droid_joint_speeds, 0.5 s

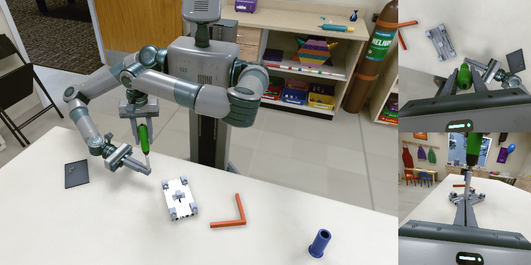R joints 42 58 -70 116 -33 28 -93, 486 -80 68, 10 98 -15, 99 -10 0, 2. L joints 104 8 -84 103 -75 94 -59, 487 -70 238, 0 0 -100, 43 -90 0, 36. Torso joints 601. Base. Camera 1135 379 889, -73 -27 -63, -35 94 1

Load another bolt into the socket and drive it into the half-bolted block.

[0.00, 0.00, 0.00, 0.00, 0.00, 0.00, 0.00, 1.00, 0.00, 0.00, 0.01, 0.00, 0.00, 0.01, 0.00, 0.79, 0.000, 0.000, 0.000, 0.000]
